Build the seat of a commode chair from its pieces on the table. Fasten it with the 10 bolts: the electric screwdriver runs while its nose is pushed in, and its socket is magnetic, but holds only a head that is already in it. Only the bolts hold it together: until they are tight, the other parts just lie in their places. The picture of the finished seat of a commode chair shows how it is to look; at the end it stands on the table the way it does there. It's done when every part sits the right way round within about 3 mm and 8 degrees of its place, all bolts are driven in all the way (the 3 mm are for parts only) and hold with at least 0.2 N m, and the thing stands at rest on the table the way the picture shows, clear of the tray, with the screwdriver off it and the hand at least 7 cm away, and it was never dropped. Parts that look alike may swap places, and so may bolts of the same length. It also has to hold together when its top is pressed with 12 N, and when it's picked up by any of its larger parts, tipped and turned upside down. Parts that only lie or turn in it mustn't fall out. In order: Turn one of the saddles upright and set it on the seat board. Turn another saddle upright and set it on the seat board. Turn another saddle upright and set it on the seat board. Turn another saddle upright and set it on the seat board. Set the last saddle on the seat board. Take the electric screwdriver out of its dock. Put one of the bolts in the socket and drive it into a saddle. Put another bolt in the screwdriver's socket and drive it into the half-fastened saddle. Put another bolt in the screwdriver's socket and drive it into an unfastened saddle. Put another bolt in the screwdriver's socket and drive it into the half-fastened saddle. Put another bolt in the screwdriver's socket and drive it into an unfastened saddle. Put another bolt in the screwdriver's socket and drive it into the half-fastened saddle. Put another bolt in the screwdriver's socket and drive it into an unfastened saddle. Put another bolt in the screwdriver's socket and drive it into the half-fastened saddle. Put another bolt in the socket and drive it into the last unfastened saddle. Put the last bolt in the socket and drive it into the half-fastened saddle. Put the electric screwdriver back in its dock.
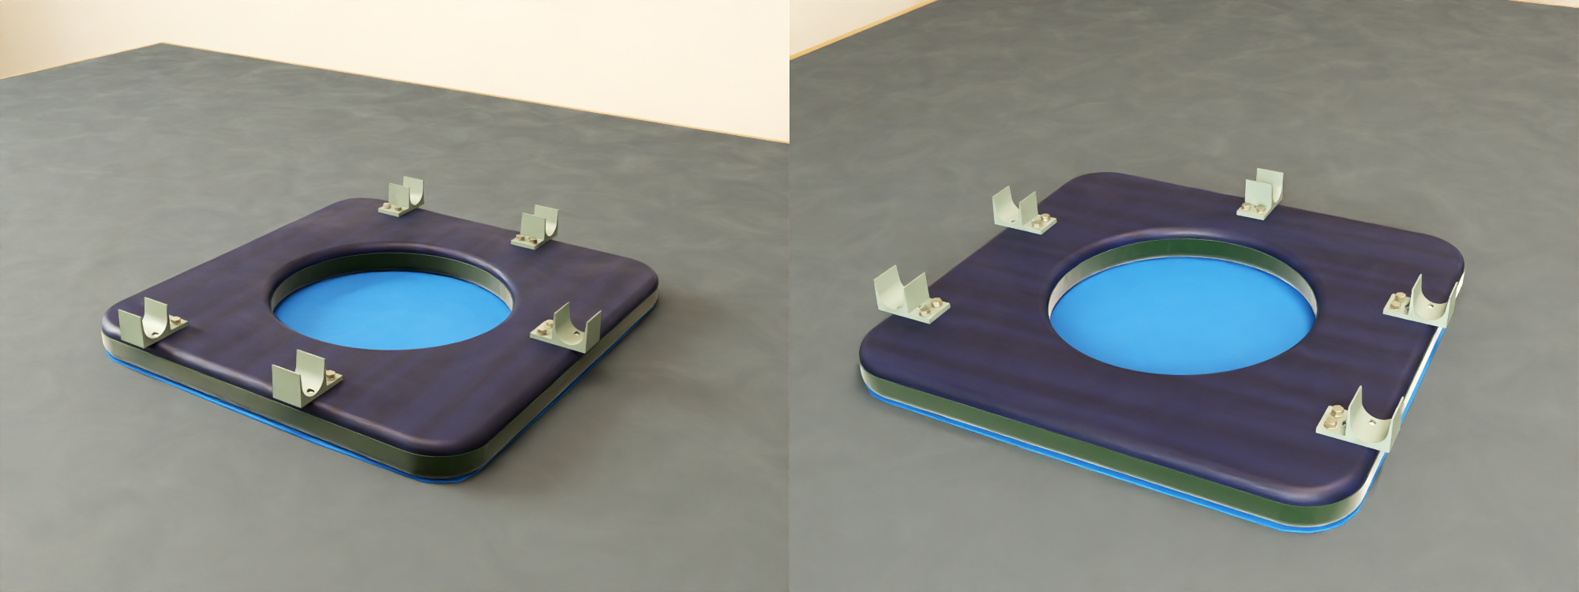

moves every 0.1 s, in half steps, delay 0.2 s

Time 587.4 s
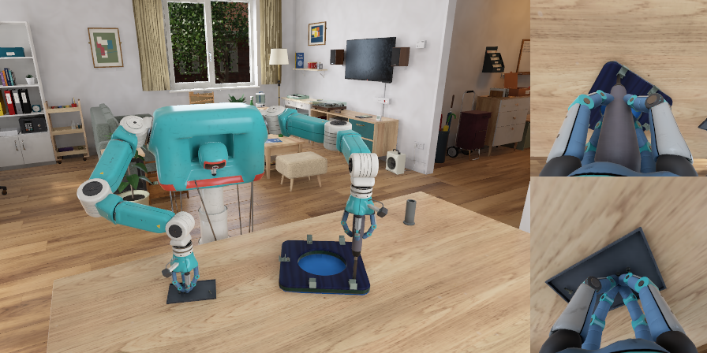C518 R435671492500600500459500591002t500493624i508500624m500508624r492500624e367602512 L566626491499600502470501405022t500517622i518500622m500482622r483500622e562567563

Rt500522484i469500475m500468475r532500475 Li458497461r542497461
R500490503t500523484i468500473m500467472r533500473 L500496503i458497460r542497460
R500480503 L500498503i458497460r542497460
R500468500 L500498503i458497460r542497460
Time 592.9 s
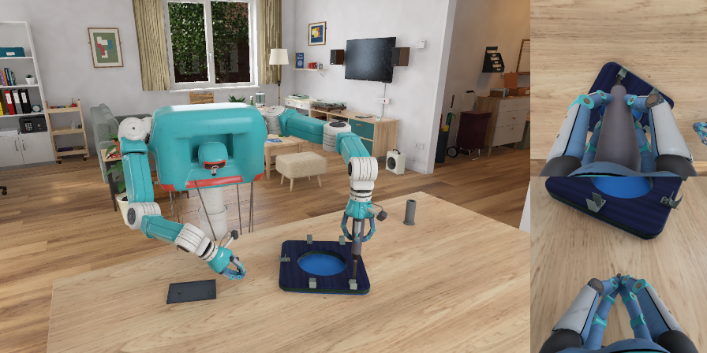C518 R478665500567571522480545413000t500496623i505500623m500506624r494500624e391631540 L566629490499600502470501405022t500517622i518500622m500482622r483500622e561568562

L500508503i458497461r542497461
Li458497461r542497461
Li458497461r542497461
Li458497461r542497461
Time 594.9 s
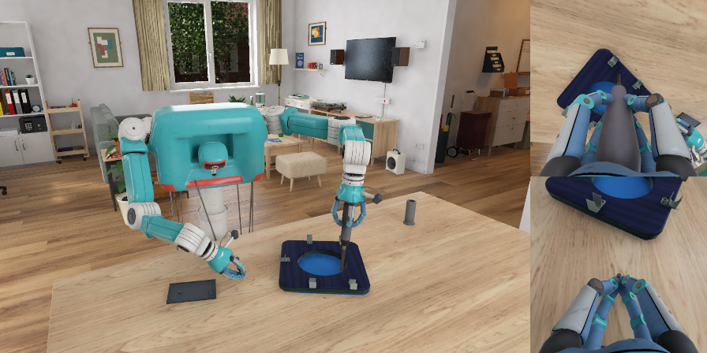C518 R478664500567571522481544413000t500496623i505500623m500506624r494500624e391631540 L553617494490599499504499400022t500517622i518500622m500482622r483500622e568564568

L414496529509428526500i458497460r542497460
L413498527511428529500i458497460r542497460
L415498526514428529500i458497460r542497460
L413498527519430529500i458497460r542497460
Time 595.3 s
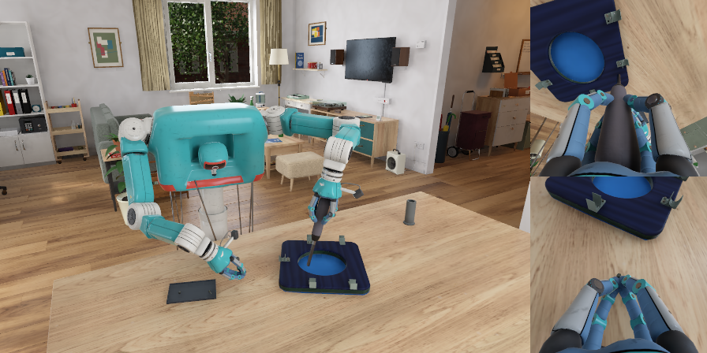C518 R478664500567571522481544413000t500496623i505500623m500506624r494500624e391631540 L534617500474596494555510417022t500517622i518500622m500482622r483500622e572565573

L413500527520432527500i458497460r542497460
L416502525520438527500i458497461r542497461
L431504521518450524500i458497461m501543457r542497461
L446506515514462519500i458497461m501543457r542497461
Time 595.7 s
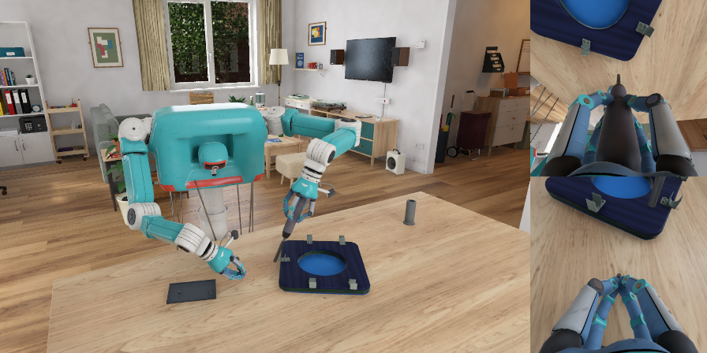C518 R478665500567571522481544413000t500496623i505500623m500506624r494500624e391631540 L515618505459590488584533458022t500517622i518500622m500482622r483500622e573568575

L463510507511478512500i458497460r542497460
L477512502504492505500i458497460r542497460
L487512500501498502500i458497460r542497460
L494508499i458497460r542497460
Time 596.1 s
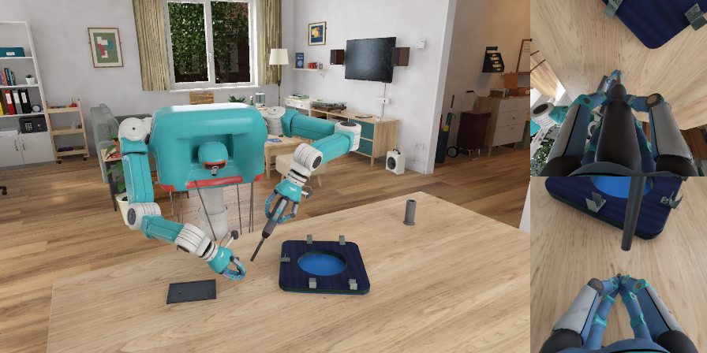C518 R478665500567571522481544413000t500496623i505500623m500506624r494500624e391631540 L504621507451586486587546483022t500517622i518500622m500482622r483500622e572571574

L498500501i458497460r542497460
Li458497460r542497460
L500494503i458497460r542497460
Li458497460r542497460
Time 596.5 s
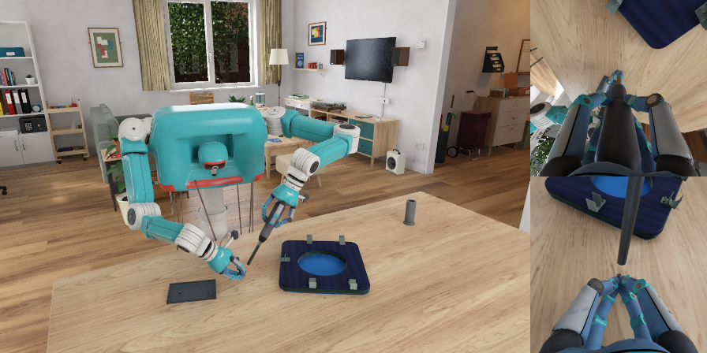C518 R478665500567571522481544413000t500496623i505500623m500506624r494500624e391631540 L503623507451586486587547483022t500517622i518500622m500482622r483500622e571572573

Li458497460r541497460
Li458497460r541497460
Li458497460r542497460
Li458497460r542497460
Li458497460r542497460
Li458497460r541497460
Li458497460r541497460
Li458497460r541497460
Li458497460r542497460
Li458497460m501543456r542497460
Li458497460m501543456r541497460
Li458497461m501543457r541497461
Li458497460m501543457r541497460
Li458497461m501543457r542497461
Li458497460r542497460
Li458497460r541497460
Li458497460m501543456r541497460
Li458497460m501543456r541497460
Li458497461m501543457r541497461
Li458497460m501543457r541497461
L498496501i458497461m501543457r541497461
L497502500i458497460r542497460
L496512501i458497460m501543456r542497460
L493518500i458497460m501543456r541497460
L493518500i458497461m501543457r541497461
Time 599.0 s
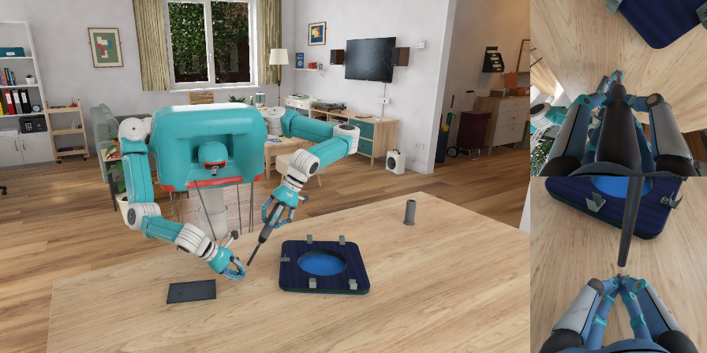C518 R478665500567571522481544413000t500496623i505500623m500506624r494500624e391631540 L502624507451586486587547483022t500517622i518500622m500482622r483500622e571573573

L493514500i458497460m501543457r541497461
R498494501 L493508500497504500500i458497460r541497460
L496502501486520498500i458497460m501543456r542497460
L500498500479536495500i458497460r542497460
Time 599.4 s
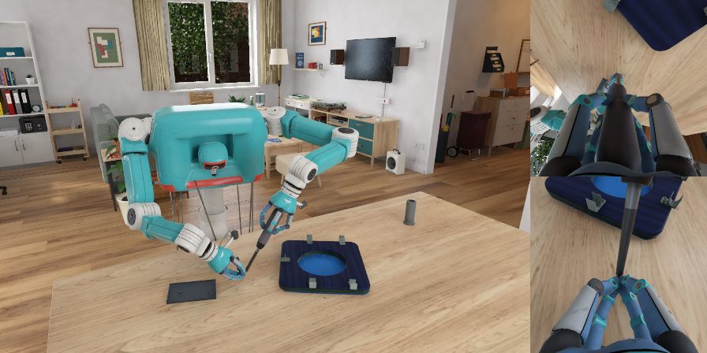C518 R478665500567571522481544413000t500496623i505500623m500506624r494500624e391631540 L501629506451586486587547483022t500517622i518500622m500482622r483500622e570575572

R501494502500500500500 L502496503475542493500i458497460m501543457r541497461
L501496504475544493500i458497460m501543457r541497460
L501496502475542493500i458497460m501543457r541497461
L500496500475542493500i458497460r541497460
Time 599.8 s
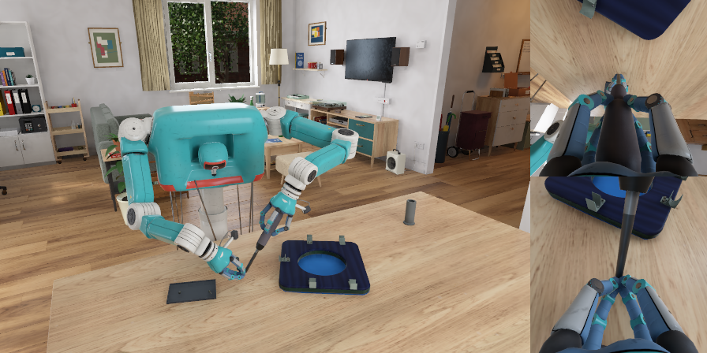C518 R478664500566572522480544413000t500496623i504500623m500506624r494500624e391631540 L501630506450586486580539453022t500517622i518500622m500482622r483500622e570577572

L500496500475544493500i458497460m501543457r541497461
L501498502476544495500i458497460m501543457r541497461
R500496503 L501498502476544495500i458497460m501543457r541497461
L498496501474544495500i458497460r541497460
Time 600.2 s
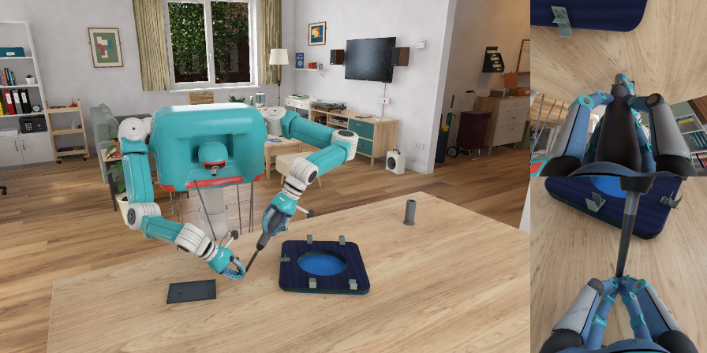C518 R478664500566572521480544413000t500496623i504500623m500506624r494500624e391631540 L501630506450585487560524424022t500517622i518500622m500482622r483500622e570578572

L497494500474544495500i458497460r541497460
L499496498475544493500i458497460m501543457r541497461
L500496500475544493500i458497460m501543457r541497461
L500496503476544495500i458497460m501543457r541497461
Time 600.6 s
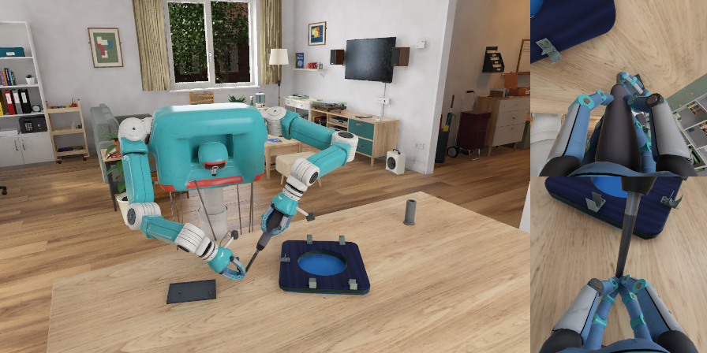C518 R478664500566572521480544413000t500496623i504500623m500506624r494500624e391631540 L501630506449585488532506405022t500517622i518500622m500482622r483500622e569579573

L498496501476544495500i458497460m501543457r541497461
L499496498474542495500i458497460r541497460
L499496498474542495500i458497461m501543457r541497461
L498496501479540495500i458497460m501543457r541497460
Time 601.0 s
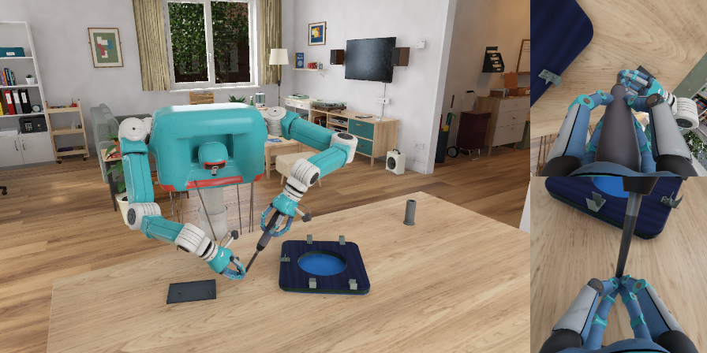C518 R478665500566572522480544413000t500496623i504500623m500506624r494500624e391631540 L501630505449585489494484401022t500517622i518500622m500482622r483500622e568581572

L498496501488524497500i458497460m501543458r541497461
Li458497460m501543457r541497461
Li458497460m501543457r541497461
Li458497460m501543457r541497461
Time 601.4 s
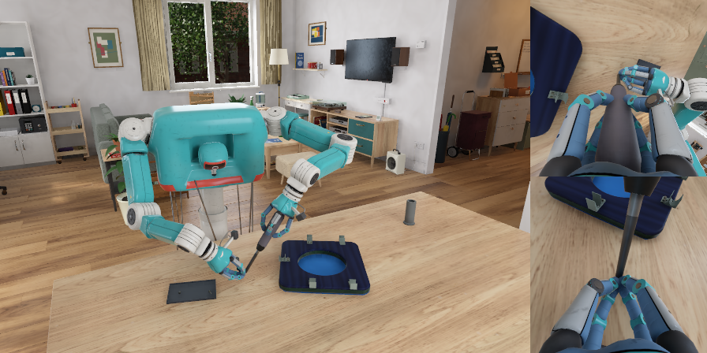C518 R478665500566572522480544413000t500496623i504500623m500506624r494500624e391631540 L501630505449585490476475406022t500517622i518500622m500482622r483500622e568581572

Li458497460m501543457r541497461
Li458497460m501543457r541497461
Rt500519487i472500478m500471478r529500478 Li458497460m501543457r541497461
Rt500515490i477500484m500476483r524500484 Li458497460m501543457r541497461
Rt500512493i481500488m500480488r520500488 Li458497460m501543457r541497461
Rt500510494i484500490m500483490r517500490 Li458497460m501543457r541497461
R498498501t500509495i486500492m500485491r515500491 Li458497460m501543457r541497461
R493506500t500508496i488500493m500486492r514500492 Li458497460m501543457r541497461
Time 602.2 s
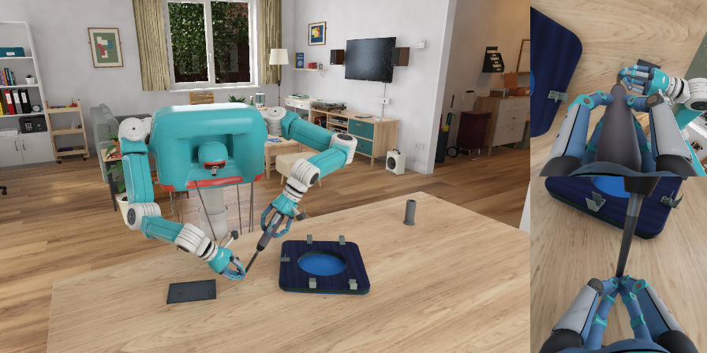C518 R478665500566572522480544413000t500496623i505500624m500507624r493500624e391631540 L501630505449585490476475406022t500517622i518500622m500482622r483500622e568581572

R484510499t500507496i489500494m500487493r513500493 Li458497460m501543457r541497461
R476506495r512500493 Li458497460m501543457r541497461
R472498493t500507496i490500494m500488493 Li458497460m501543457r541497461
R476494495m500488494r511500494 Li458497460m501543457r541497461
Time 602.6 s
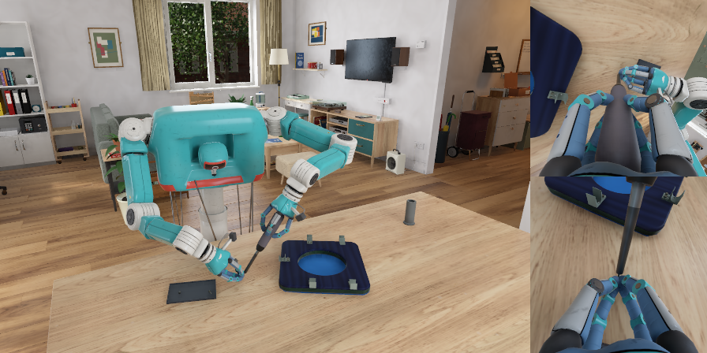C518 R476666499567571522481545413000t500495624i505500624m500507625r493500625e390631540 L501630505449585490476475406022t500517622i518500622m500482622r483500622e568581572

R483492497t500506497m500489494 Li458497460m501543457r541497461
R490494500i490500495 Li458497460m501543457r541497461
Ri491500495 Li458497460m501543457r541497461
Rr511500494 Li458497460m501543457r541497461
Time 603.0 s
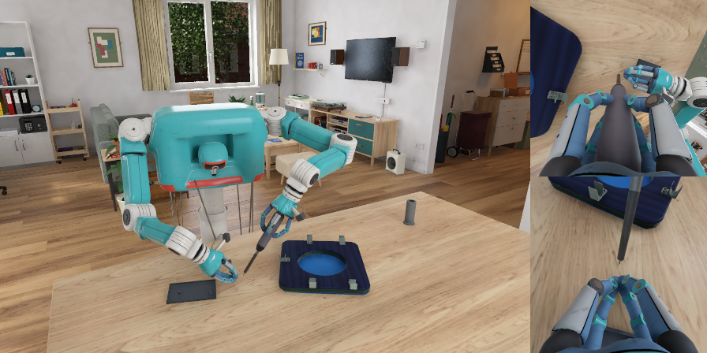C518 R471666498567572522480544413000t500495624i505500624m500507625r493500625e387632540 L501630505449585490476475406022t500517622i518500622m500482622r483500622e568581572

Li458497460m501543457r541497461
Li458497460m501543457r541497461
Li458497460m501543457r541497461
Li458497460m501543457r541497461
Li458497460m501543457r541497461
Rr510500495 Li458497460m501543457r541497461
Li458497460m501543457r541497461
L500494503i458497460m501543457r541497461
Li458497460m501543457r541497461
Li458497460m501543457r541497461
Li458497460m501543457r541497461
Li458497460m501543457r541497461
Li458497460m501543457r541497461
Li458497460m501543457r541497461
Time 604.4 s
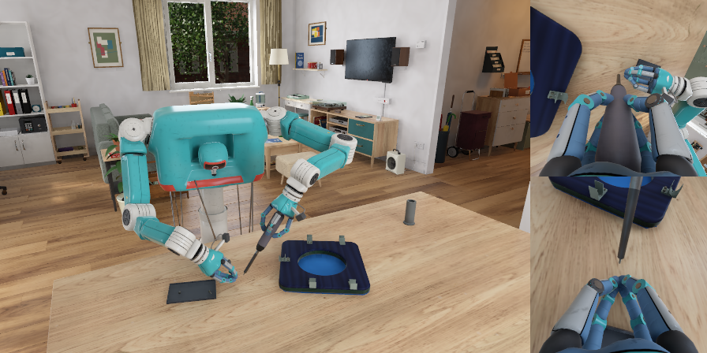C518 R471666498566572522480544413000t500495624i505500624m500507625r493500625e387632540 L501630505449585490476475406022t500517622i518500622m500482622r483500622e568581572

Li458497460m501543457r541497461
Li458497460m501543457r541497461
Li458497460m501543457r541497461
Li458497460m501543457r541497461
Li458497460m501543457r541497461
Li458497460m501543457r541497461
R498494501 L501492502i458497460m501543457r541497461
R485482496496496501500t500503497i494500496m500493495r507500495 L518482497500500497500i458497460m501543457r541497461
R471468491490490500500t500497499i502500498m500500497r500500497 L537470493501500492500i458497460m501543457r541497461
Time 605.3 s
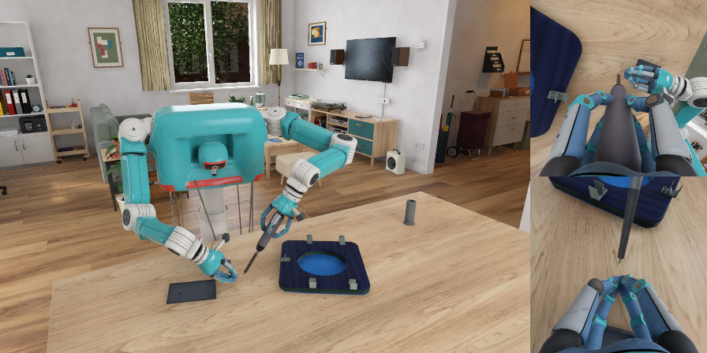C518 R471666498566572522480545413000t500495624i505500624m500507625r493500625e387632540 L501630505449585490476475406022t500517622i518500622m500482622r483500622e568581572

R467470492473472497500t500492499i507500499m500506498r495500498 L554458490504500485500i458497460m501543457r541497461
R466482495455452496500t500492500i508500499m500506499r494500499 L567452486504500482500i458497460m501543457r541497461
R470490497446440498500i506500500 L577456483505500479500i458497460m501543457r541497461
R473494497444434499500 L583464484505500479500i458497460m501543457r541497461
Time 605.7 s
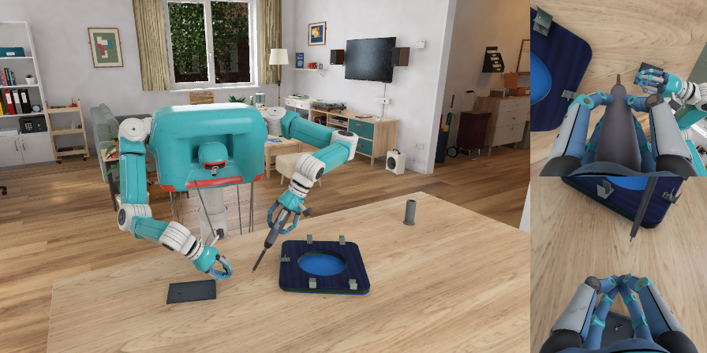C518 R466662496565573521490535407003t500492623i508500623m500509623r491500623e383631538 L509625504454588492474478406022t500517622i518500622m500482622r483500622e569577572

R474494499447432499500 L584472483505500479500i458497460m501543457r541497461
R474494499449432498500 L585478480505500476500i458497460m501543457r541497461
R474496499452432498500 L585484480505500476500i458497460m501543457r541497461
R474496499453430500500 L587488483505500476500i458497460m501543457r541497461
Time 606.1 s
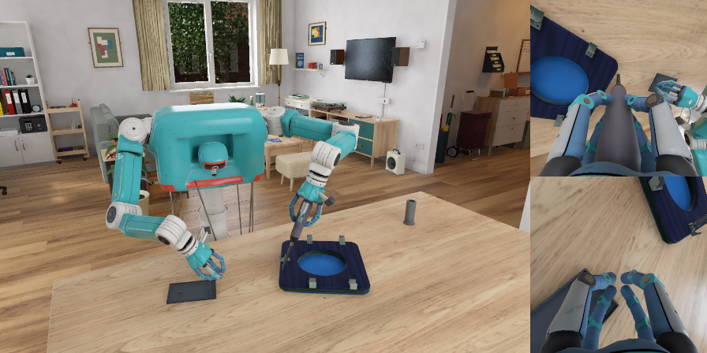C518 R460661495556581519537495407014t500486623i513500623m500513623r486500623e376628533 L527619499468595495471485405022t500517622i518500622m500482622r483500622e569569571

R476498498454430502500 L587490483505500476500i458497460m501543457r541497461
R476498498456428500500 L586490481503498478500i458497460m501543457r541497461
R476500498458426501500 L575494484503498480500i458497460m501543457r541497461
R477500499460424503500 L560496488504500485500i458497460m501543457r541497461
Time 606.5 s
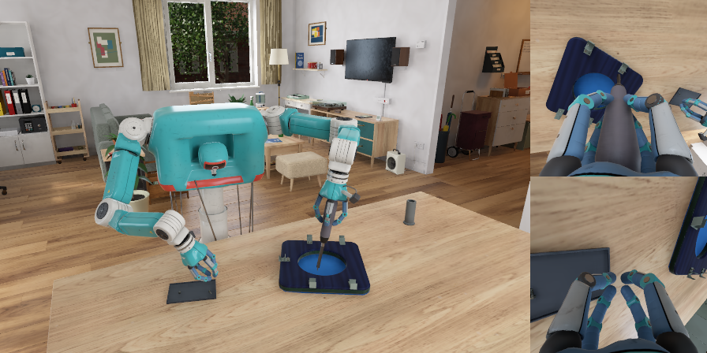C518 R454661495547587515578467446014t500486623i513500623m500514623r486500623e370623528 L547617495486599499470495405022t500517622i518500622m500482622r483500622e567564567

R477500499462424503500 L541500492503500488500i458497460m501543457r541497461
R477498499465424503500 L525504497501500492500i458497460m501543457r541497461
R477500499466422505500 L510508500i458497460m501543457r541497461
R477500499469422505500 L504508502499500498500i458497460m501543457r541497461
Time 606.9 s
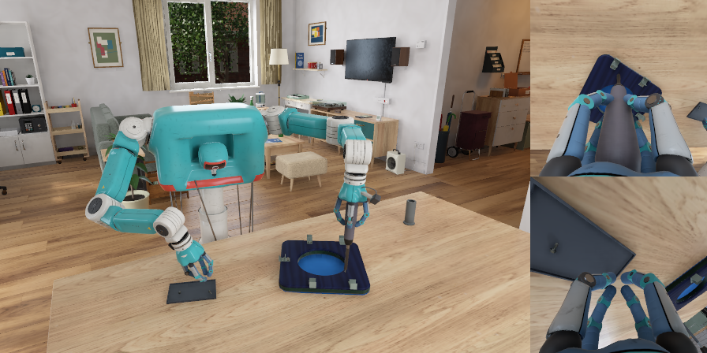C518 R449662494538592512592461508014t500486623i513500623m500514623r486500623e366618524 L561617492498600502470501405022t500517622i518500622m500482622r483500622e563563564

R477500499472420506500 L501504502i458497460m501543457r541497461
R477498499472420506500 Li458497460m501543457r541497461
R477498499475420506500 Li458497460m501543457r541497461
R477500499476418508500 Li458497460m501543457r541497461
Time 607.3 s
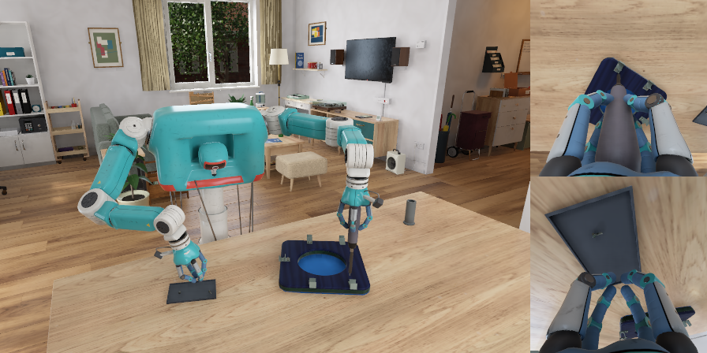C518 R443662493527596509570474567014t500486623i513500623m500514623r486500623e363612519 L563620491499600502470501405022t500517622i518500622m500482622r483500622e563564564

R479500498479418508500 Li458497460m501543457r541497461
R477500499482418509500 Li458497460m501543457r541497461
R477500499483418510500 Li458497460m501543457r541497461
R479500498486418511500 Li458497460m501543457r541497461
